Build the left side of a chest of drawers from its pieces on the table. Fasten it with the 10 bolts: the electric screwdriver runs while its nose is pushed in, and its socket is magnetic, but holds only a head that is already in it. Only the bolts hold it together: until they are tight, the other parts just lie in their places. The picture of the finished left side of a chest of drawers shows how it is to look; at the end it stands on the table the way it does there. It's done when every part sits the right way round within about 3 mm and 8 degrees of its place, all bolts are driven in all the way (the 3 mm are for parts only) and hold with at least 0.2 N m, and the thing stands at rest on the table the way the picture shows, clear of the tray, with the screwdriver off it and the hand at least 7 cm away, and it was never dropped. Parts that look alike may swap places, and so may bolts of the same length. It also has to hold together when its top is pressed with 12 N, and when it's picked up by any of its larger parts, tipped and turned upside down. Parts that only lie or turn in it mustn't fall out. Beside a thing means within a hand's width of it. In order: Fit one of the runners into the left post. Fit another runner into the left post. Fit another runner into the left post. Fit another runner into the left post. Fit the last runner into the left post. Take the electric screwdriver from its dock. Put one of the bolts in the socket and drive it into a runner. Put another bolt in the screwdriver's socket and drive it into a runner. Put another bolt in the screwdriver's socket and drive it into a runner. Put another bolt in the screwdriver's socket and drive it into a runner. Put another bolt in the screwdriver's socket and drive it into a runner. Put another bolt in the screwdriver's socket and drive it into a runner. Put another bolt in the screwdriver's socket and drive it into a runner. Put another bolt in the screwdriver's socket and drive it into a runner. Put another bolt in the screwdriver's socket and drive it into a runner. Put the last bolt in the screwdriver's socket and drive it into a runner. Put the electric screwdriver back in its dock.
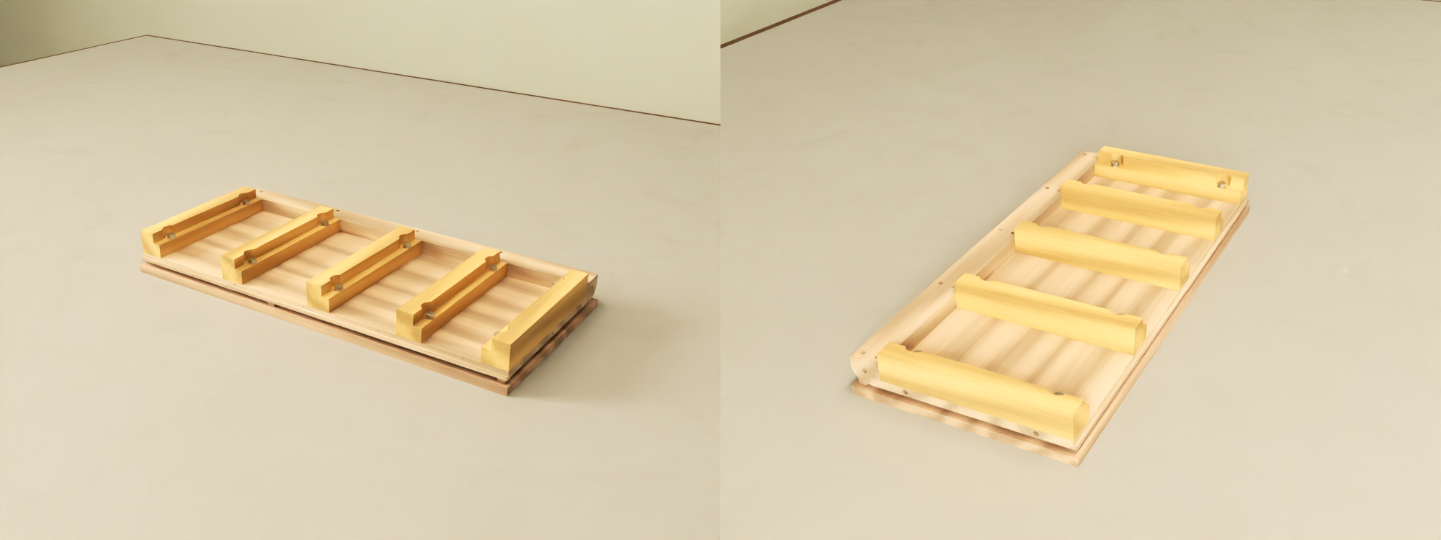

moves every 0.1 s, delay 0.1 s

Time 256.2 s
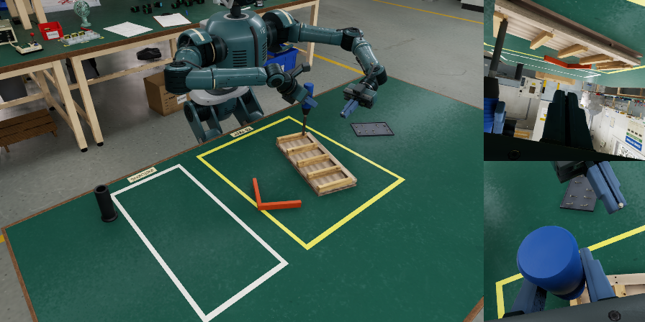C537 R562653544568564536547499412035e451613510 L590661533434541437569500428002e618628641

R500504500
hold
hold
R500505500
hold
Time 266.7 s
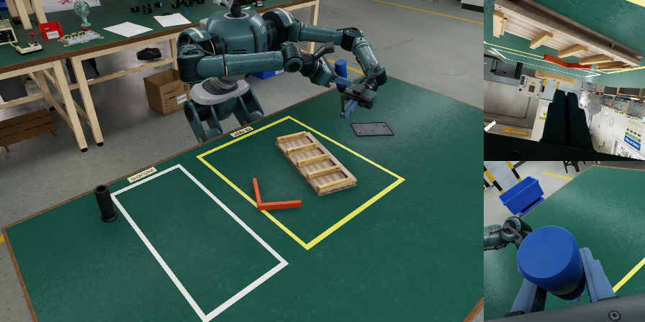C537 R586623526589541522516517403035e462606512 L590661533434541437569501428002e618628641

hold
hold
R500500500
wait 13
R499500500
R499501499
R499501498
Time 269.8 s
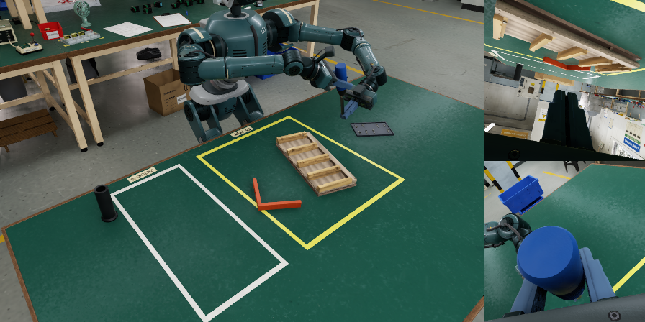C537 R587626526589541522516518403035e463607512 L591662533434542437569501428002e618628641

hold
R500500501
R499498500
R499498500
hold
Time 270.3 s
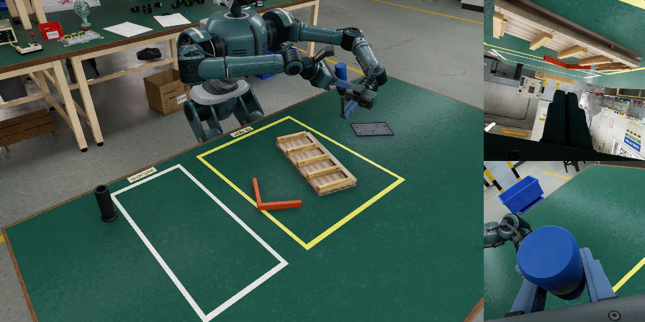C537 R587625526589541522516517403035e463607512 L590661533434541437569501428002e618628641

hold
hold
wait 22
L500499500500500500514
L500499500500500500512
hold
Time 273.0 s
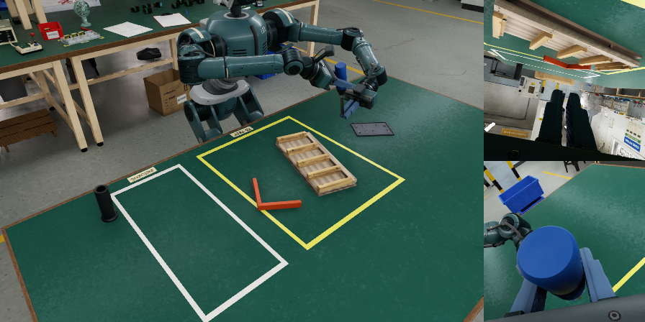C537 R586625527588541523516518403035e463607512 L591661533434541437569501428014e618628641

hold
hold
L501498502
R499498500 L505498505
R494498501499499500500 L510495510499500499500
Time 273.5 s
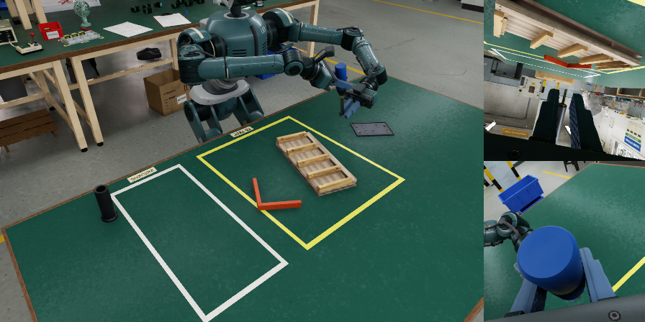C537 R586626527588541522516518403035e463607512 L591660534434541437569501428014e618627642

R487499502497498501500 L514494513499502496500
R476501504496495503500 L517495514497505490500
R467503507494493505500e475497499 L521499515495509482500
R460505509493491505500 L522504517494515474500
R456506510492490506500 L524507518493520468500
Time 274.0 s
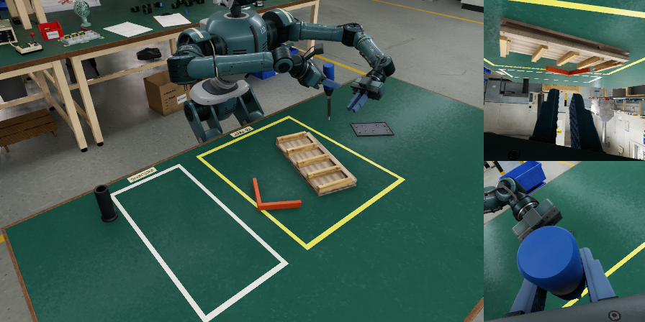C537 R572627530583549527525510404035e452606511 L602659541438554443555478420014e619624646

R453510510492490506500 L525509517492524465500
R453513510493489506500 L526511516493527465500
R455516510493489506500 L526513516495529467500
R460518509494490505500 L526514516497531469500
R470520507496492504500e479506504 L526514517498533470500
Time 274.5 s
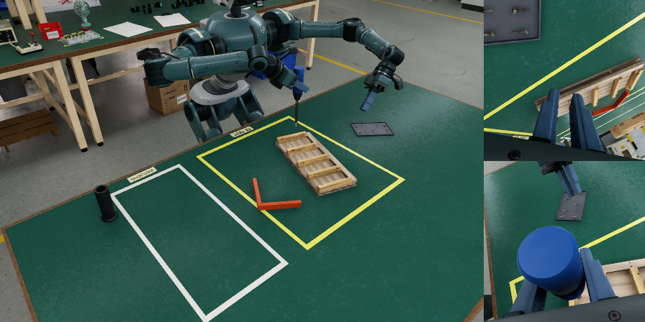C537 R548635535571561534542500409035e434610513 L616664550457582463484452414014e619619644

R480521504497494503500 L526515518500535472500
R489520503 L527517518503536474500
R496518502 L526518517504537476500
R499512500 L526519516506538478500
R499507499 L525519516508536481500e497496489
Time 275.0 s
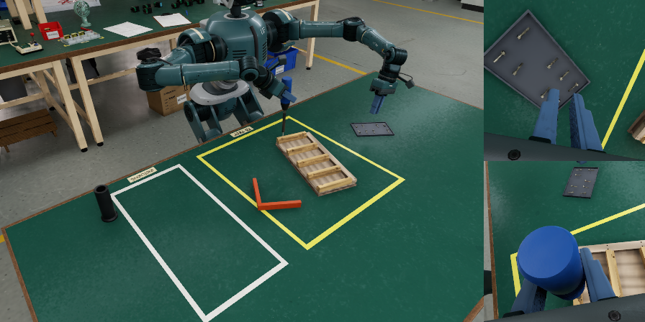C537 R542645537568564536547499412035e430613513 L629673559484598488416480450014e618617639

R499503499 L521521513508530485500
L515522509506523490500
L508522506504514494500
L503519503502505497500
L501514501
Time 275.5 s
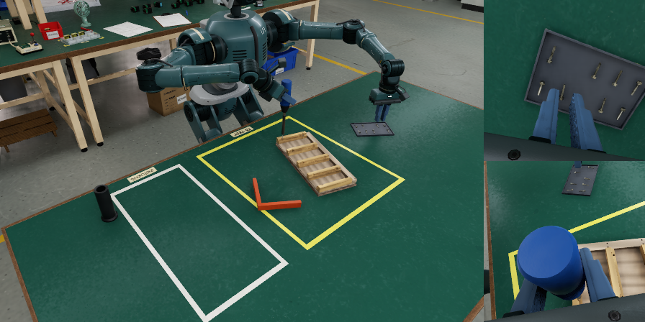C537 R542646536568564536547499412035e430613513 L636685563499600502401500483014e617619636

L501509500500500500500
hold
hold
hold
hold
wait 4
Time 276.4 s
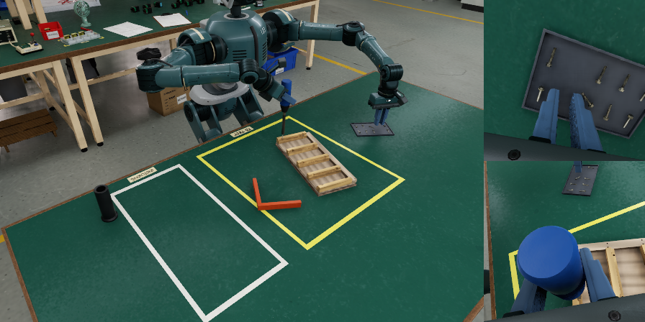C537 R542646536568564536547499412035e430613513 L636687563499600502401500483014e617620635

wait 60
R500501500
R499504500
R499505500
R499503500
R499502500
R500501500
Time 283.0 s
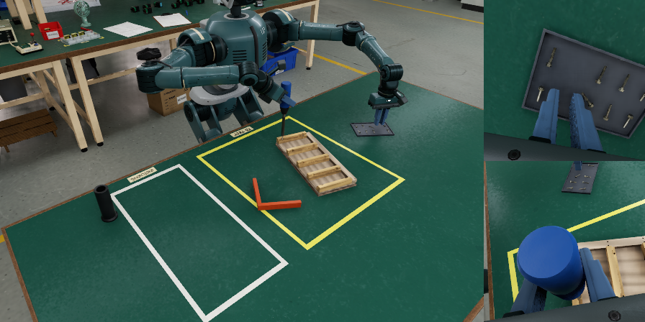C537 R542648536568564536547499412035e429614513 L636687563499600502401500483014e617620635

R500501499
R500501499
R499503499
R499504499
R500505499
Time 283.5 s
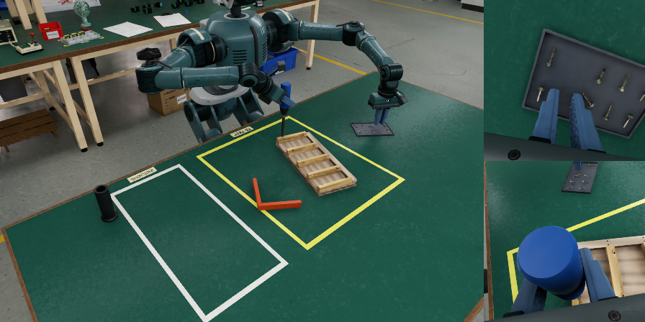C537 R541649536568564536547500412035e429615513 L636687564499600502401500483014e617620635

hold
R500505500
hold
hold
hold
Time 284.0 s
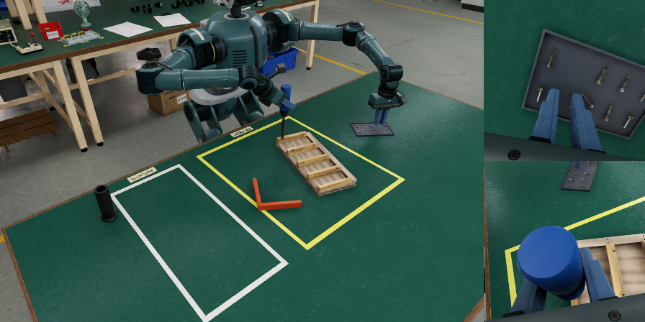C537 R541651536568564536547499412035e429615513 L636687563499600502401500483014e617620635

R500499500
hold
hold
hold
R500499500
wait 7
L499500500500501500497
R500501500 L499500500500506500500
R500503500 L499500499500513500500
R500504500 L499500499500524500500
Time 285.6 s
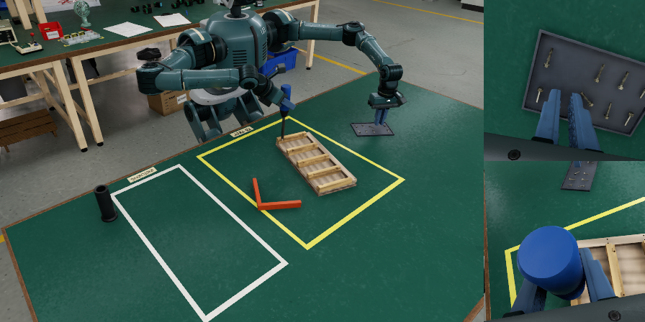C537 R542651536568564536547499412035e429615513 L636687563500600502401500490011e617620635

R500504501 L497500499499534500500
R500505501 L496500499499542501500
R500506501 L497501499500547500500
R500506500 L496500498500549500500
L495500498500550500500
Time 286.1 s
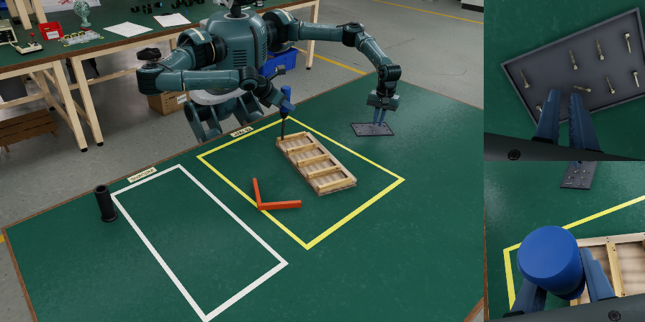C537 R542652536568564535547499412035e429616513 L634687563500600501426500567011e617621635

L496500499500550500500e500498499
L496500499500550500500
L496500498500549500500
L496501499500549500500
L497500498500544500500
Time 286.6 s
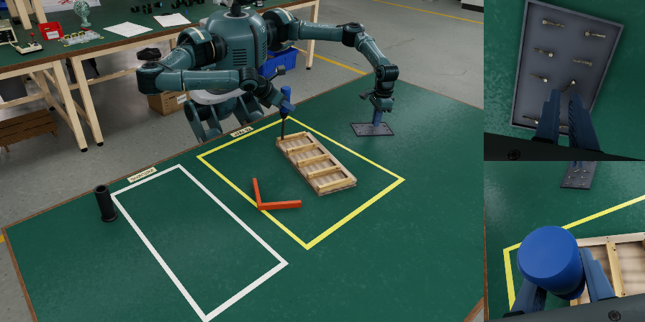C537 R542652536568564536547499412035e429615513 L632687564501600500511500599011e617622635

L497500499500537500500
L498500499500526500500
L499500500500515500500
R500505500 L500500500501507500500
hold
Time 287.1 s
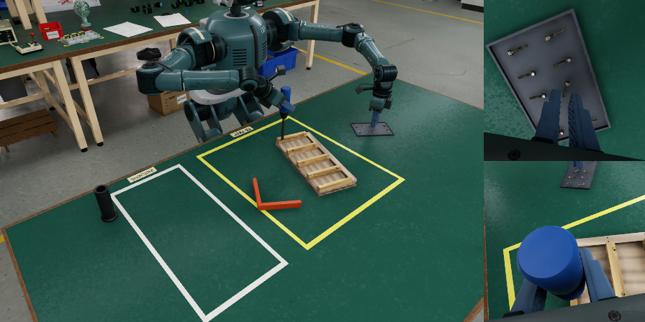C537 R542653536568564535547499412035e429615513 L631687564501600500552500585011e617622635

hold
hold
hold
hold
R501505500
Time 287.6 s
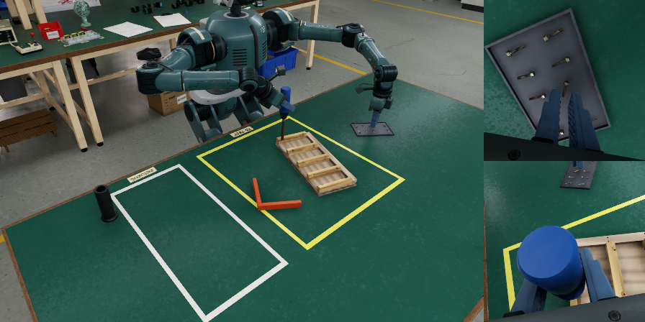C537 R542653536568564536547499412035e429616513 L631687564501600500552499585011e617622635

R501505501
hold
hold
hold
R500505500
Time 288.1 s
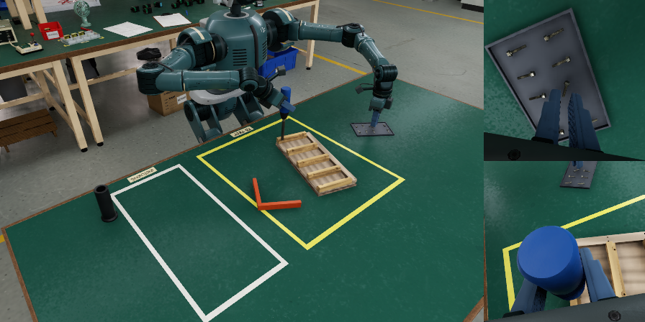C537 R542653536568564535547499412035e430615513 L631687564501600500552499585011e617622635

hold
hold
hold
hold
hold
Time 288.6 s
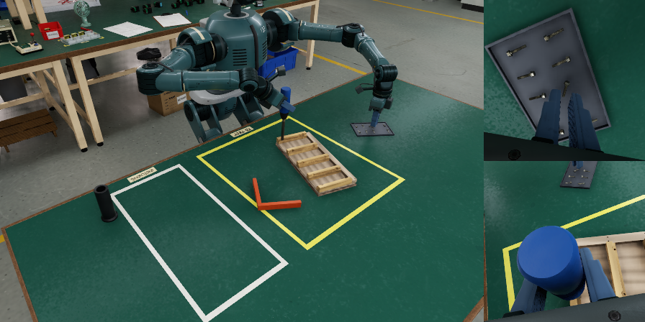C537 R542653536568564536547499412035e430616513 L631687564501600500552499585011e617622635

hold
R500505501
hold
hold
hold
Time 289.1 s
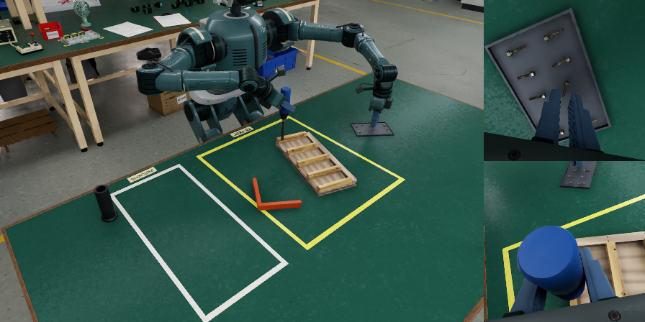C537 R542653536568564535547499412035e429616513 L631687564501600500552499585011e617622635

hold
hold
R500505500
hold
R500504500
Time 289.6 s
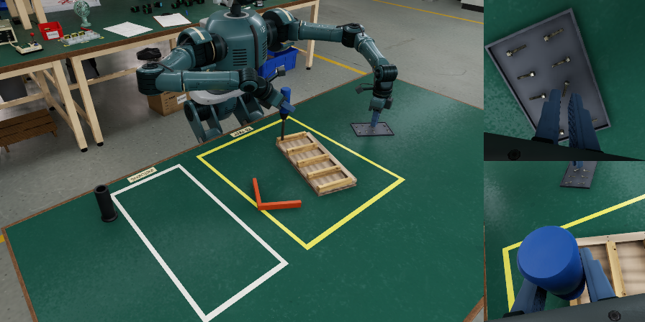C537 R542653536568564535547499412035e429616513 L631687564501600500552499585011e617622635

hold
hold
hold
R500505500
hold
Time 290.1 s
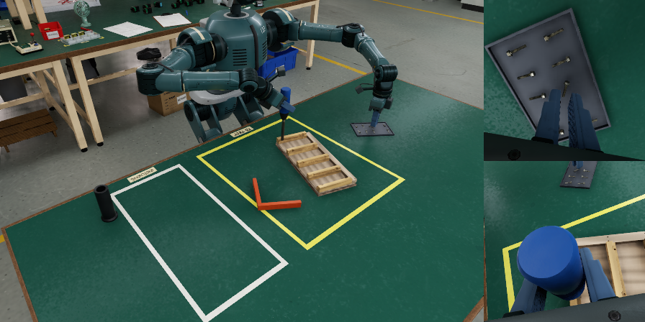C537 R542653536568564536547499412035e429616513 L631687564501600500552499585011e617622635

hold
hold
hold
R500505500
hold
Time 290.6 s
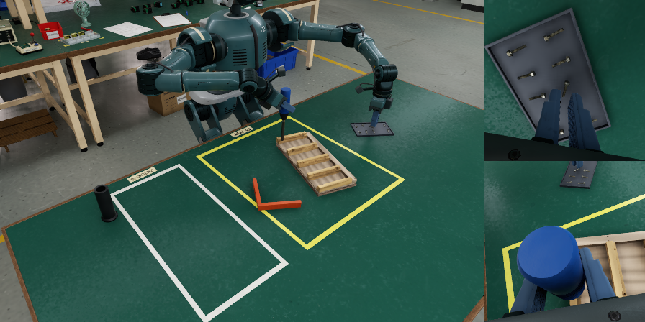C537 R542654536568564536547499412035e429616513 L631687564501600500552499585011e617622635

hold
hold
hold
R500505501
hold
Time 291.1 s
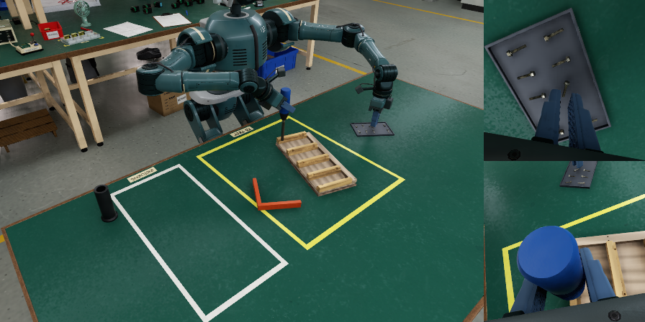C537 R542654536568564535547499412035e429616513 L631687564501600500552499585011e617622635

hold
hold
R500504500
hold
hold
